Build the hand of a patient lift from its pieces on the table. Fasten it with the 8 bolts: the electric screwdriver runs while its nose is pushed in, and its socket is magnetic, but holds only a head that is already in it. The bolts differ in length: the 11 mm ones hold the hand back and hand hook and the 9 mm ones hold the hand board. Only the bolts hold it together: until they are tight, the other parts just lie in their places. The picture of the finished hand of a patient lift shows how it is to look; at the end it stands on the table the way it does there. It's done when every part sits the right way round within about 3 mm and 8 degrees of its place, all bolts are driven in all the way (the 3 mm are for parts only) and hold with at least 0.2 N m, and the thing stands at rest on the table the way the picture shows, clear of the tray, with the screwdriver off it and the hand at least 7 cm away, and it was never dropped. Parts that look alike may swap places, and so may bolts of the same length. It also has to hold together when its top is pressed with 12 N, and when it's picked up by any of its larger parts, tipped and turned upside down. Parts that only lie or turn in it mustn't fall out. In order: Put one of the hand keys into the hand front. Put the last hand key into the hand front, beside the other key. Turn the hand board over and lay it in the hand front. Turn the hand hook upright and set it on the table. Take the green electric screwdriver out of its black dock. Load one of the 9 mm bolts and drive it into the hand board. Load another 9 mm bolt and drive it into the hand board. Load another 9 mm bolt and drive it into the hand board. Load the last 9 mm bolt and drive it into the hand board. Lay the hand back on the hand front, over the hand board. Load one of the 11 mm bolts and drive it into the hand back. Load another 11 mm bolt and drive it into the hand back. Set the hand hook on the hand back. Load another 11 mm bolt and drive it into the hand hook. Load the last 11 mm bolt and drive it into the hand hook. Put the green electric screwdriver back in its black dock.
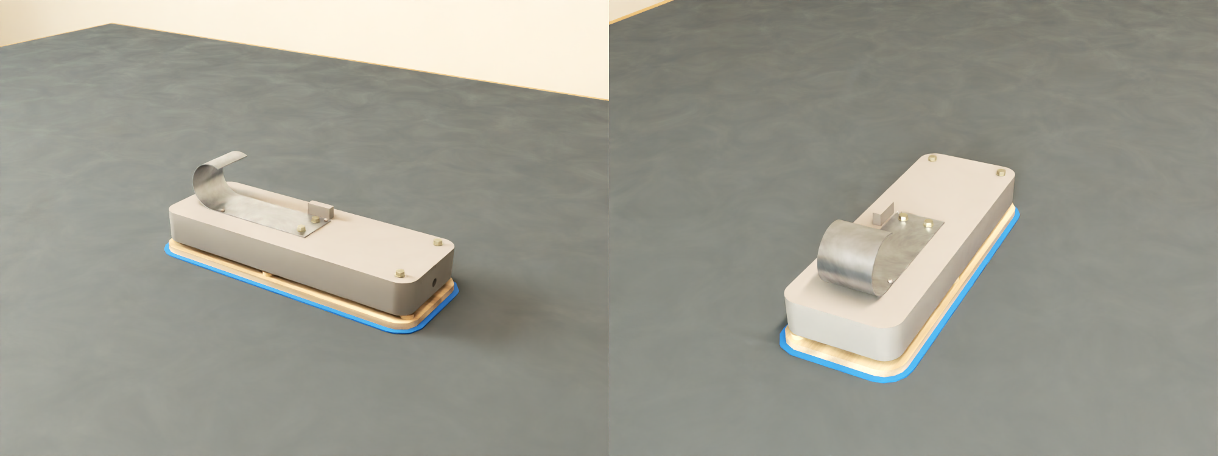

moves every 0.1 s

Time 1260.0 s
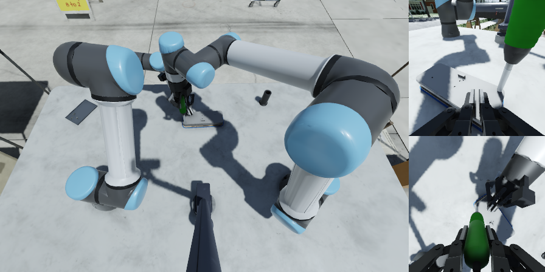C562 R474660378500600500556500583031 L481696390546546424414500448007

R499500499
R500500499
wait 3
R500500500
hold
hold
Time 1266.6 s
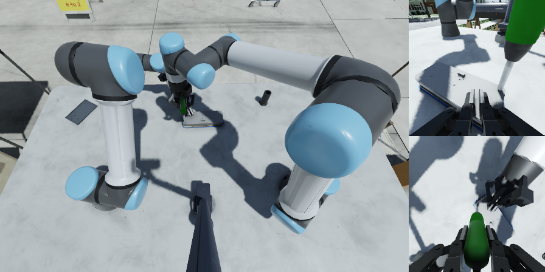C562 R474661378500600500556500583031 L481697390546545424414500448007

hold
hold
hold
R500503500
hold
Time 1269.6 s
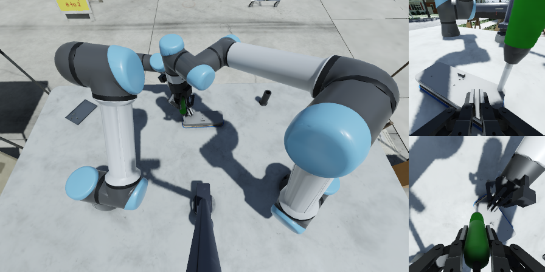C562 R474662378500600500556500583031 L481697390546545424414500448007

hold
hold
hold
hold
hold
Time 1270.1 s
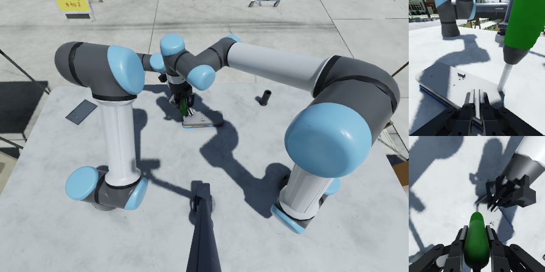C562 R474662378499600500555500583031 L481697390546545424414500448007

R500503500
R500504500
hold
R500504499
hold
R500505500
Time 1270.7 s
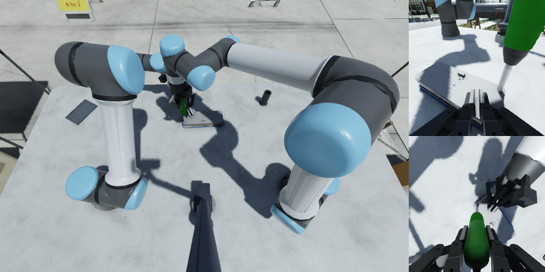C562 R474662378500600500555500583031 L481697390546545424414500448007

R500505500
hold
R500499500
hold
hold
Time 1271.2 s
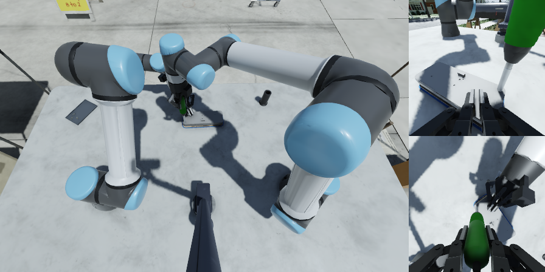C562 R474661378500600500555500583031 L481697390546545424414500448007

hold
hold
hold
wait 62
R500502499
hold
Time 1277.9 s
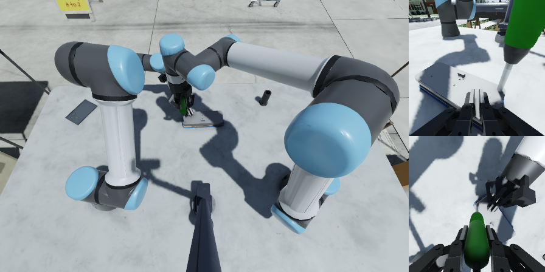C562 R474662378500600500556500583031 L481697390546545424414500448007

R500501500
R500500500 L500503500
R500500499
R500499499
R500496500
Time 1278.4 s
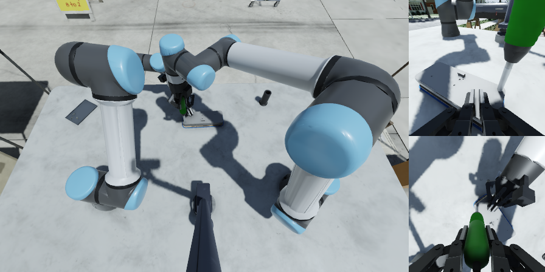C562 R474661378500600501555500583031 L481697390546545424414500448007

R500491501
R499487501 L500501500
R499490501 L500492499
L497483499501500500500
L485478499504499499500
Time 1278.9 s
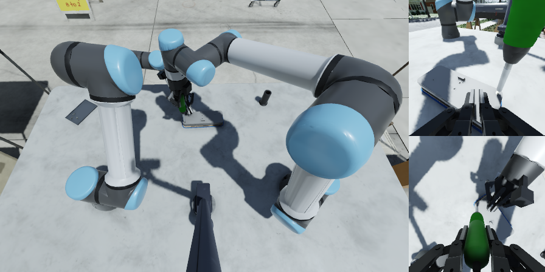C562 R474658378500600500556500583031 L480692390546546424414501448007

L471481499507499499500
L457489500510499499500
R500497500 L450498501512498499500
R499489500 L446502502513498499500
R498481500 L446503502513499500500
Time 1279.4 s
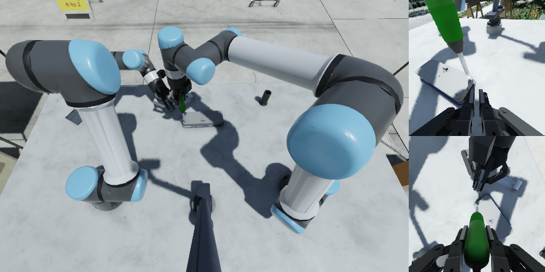C562 R474655378499600500556500583031 L455689390550559437417514447007

R499477501 L445503502513499501500
R500480501 L446502502513499502500
R500488500 L445502501513499503500
L445502500513499504500
R500500500 L446502501512499505500
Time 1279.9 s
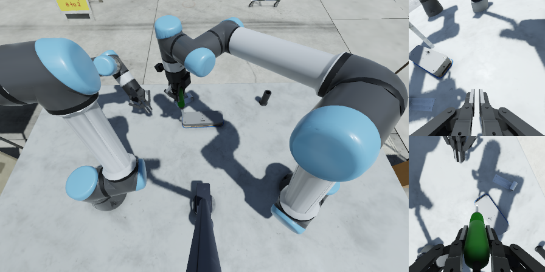C562 R474649378499600500556500583031 L425690390550574454418523448007

L446502502512498505500
L447502502511498506500
L449501502511499507500
L448499501510499507500
L446499500510499508500
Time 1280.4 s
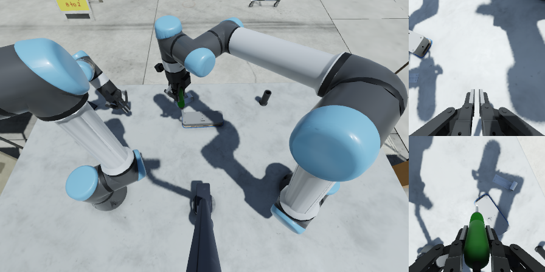C562 R474649378499600500556500583031 L399691391544585470417525450007

L445499501509499508500
L444500502509498509500
L443501502508498510500
L443501502507498510500
L444502502507498510500
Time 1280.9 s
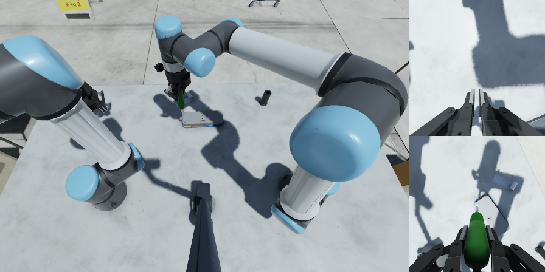C562 R474649378499600500556500583031 L366691392530595488415520450007

L445503502506498511500
L445503502506498512500
L445502501505497512500
L445503500504497512500
L446505500503497511500
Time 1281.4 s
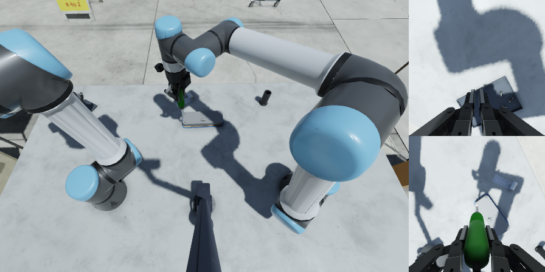C562 R474649378499600500556500583031 L339692392513599497415509448007

L452508500503497511500
L461511500502498509500
L477515500501499506500
L491516500
L498510500500500502500
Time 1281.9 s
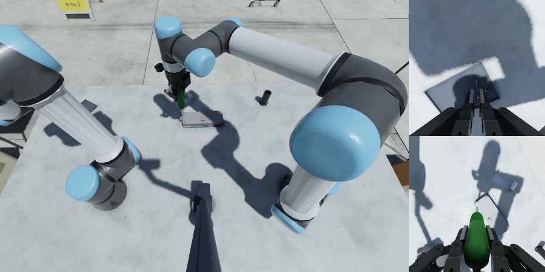C562 R474649378499600500556500583031 L323698392501600500416501445007

hold
hold
hold
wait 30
L500502500
L500506501500499500500
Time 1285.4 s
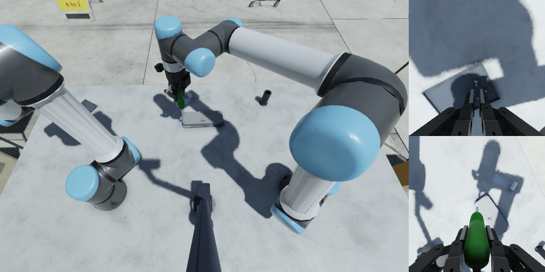C562 R473649378500600500556500583031 L323699392500600500416500445007

L500509501
L500508500
L500505500
hold
hold
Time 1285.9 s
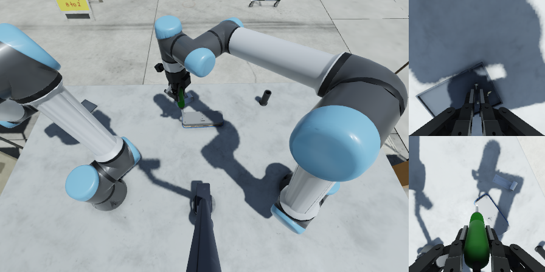C562 R474649378500600500556500583031 L323703392500600500417500445007

hold
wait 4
L500501500
L500504499
L501504499
L501503499
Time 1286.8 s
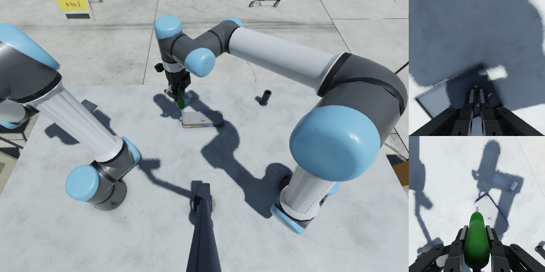C562 R474649378499600500556500583031 L323704392500600500417500445007

L500502500
L501502499
L501502499
hold
L500502500
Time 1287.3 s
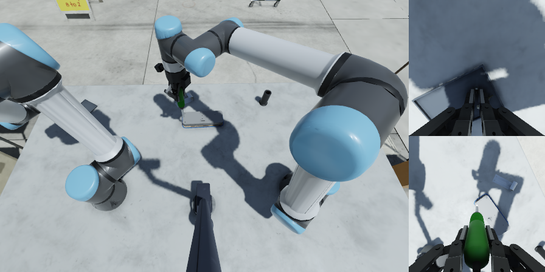C562 R474649378500600500556500583031 L323705391500600500417500445007

hold
L501501500
L500500500
hold
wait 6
L500500500500500500493
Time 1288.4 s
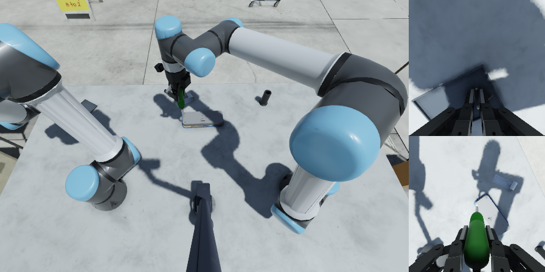C562 R474649378500600500556500583031 L323705391500600500417500445007

hold
hold
hold
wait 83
R496496502500502500500 L500495500
R489491505500506500500 L500485500
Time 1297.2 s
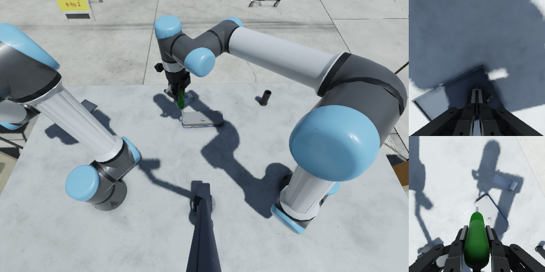C562 R473649378500600500556500583031 L323705391500600500417500445002

R480484508500512500500 L505476501500499498500
R471477512500517500500 L513471501501498495500
R466472514500520500500 L526475500501496489500
R463469515500522500500 L542483500500494482500
R461468515500523501500 L553489499499493478500
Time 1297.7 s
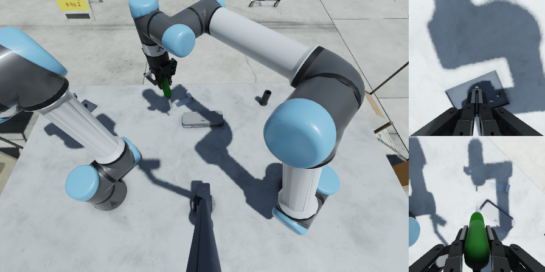C562 R457635385500600500580500560031 L334692391514599501421512440002

R461468515500523501500 L557490497499491476500
R462469514500522501500 L556489497498490476500
R464472514500521500500 L554489500496490476500
R472484512499517500500 L554489502495490476500
R483502507499510500500 L554489503494489476500
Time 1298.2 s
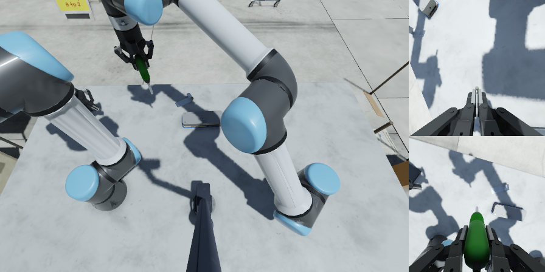C562 R439621392500600500597500525031 L364686391552585503444537426002

R491509504500504501500 L555488502493488477500
L554488501491488478500
L553488500490488478500
L553488499489487478500
R500499500 L554489499488487478500
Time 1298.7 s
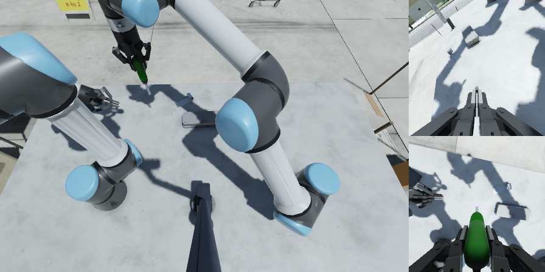C562 R436623393499600500598501521031 L394680391581559506479538410002

L553490500487487479500
L554490500486487479500
L554490499485487480500
L552491499484487481500
L548490500485487483500
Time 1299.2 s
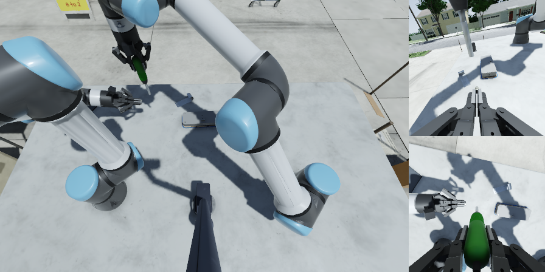C562 R436623393499600500598501521031 L423674391594530515511514402002

L537488500488490487500
L522486500493494492500
L510489500497497496500
L503494500
hold
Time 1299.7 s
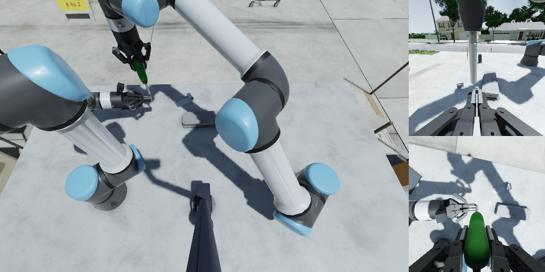C562 R436623393499600500598501521031 L434669391596519522522500402002

hold
hold
hold
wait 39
R501502499
R501505497
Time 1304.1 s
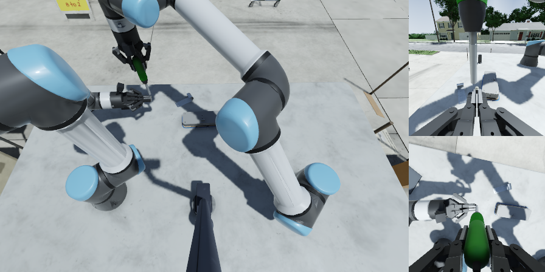C562 R436624393499600500598501521031 L434669391596519521522500402002

R501505497
R501504498
hold
hold
hold
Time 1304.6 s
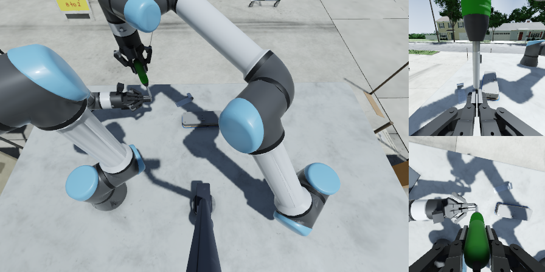C562 R437626392499600500598501521031 L434669391596519521522500402002

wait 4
R500500499
R499501499
R499501499
R500501499
R500500499
